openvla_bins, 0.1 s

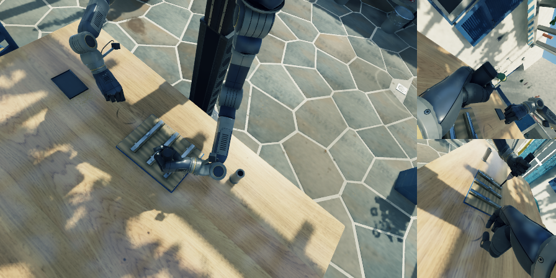R -391 -180 921, -17 42 89, 66 72 -21, 2, tips 17 35 106, 18 60 108, 6 43 74, -10 41 66, -21 39 59. L -184 25 751, -69 -71 14, 66 -53 53, 0, tips 36 -65 102, 20 -35 71, 5 -34 71, -9 -30 67, -21 -29 66. Base. Camera 907, 17 -42 -89

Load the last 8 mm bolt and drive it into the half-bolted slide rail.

128 128 128 128 128 128 5 128 128 128 128 128 128 128 128 128 128 128 128 128 128 128 128 128 128 128 128 128 0 128 128 128 128 128 128 128 128 128 128 128 128 128 128 128 128 128 128
